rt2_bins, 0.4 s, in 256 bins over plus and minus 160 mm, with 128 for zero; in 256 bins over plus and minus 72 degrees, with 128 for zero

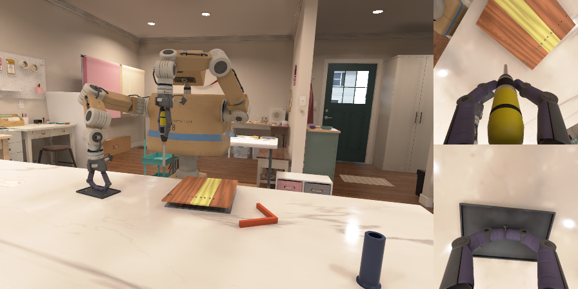R 438 -222 0, -10 2 -99, 14 99 0, 0, tips 0 -8 128, 0 6 129. L 399 44 259, 2 -1 -100, 71 71 1, 25, tips 0 21 146, 0 -21 146. Base. Camera 1324 480 378, -96 -23 -16, -24 97 4

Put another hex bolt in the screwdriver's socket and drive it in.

0 128 128 136 128 128 128 254 128 128 128 128 128 128 128 128 128 128 128 128 234 128 128 128 128 128 128 128 128 128
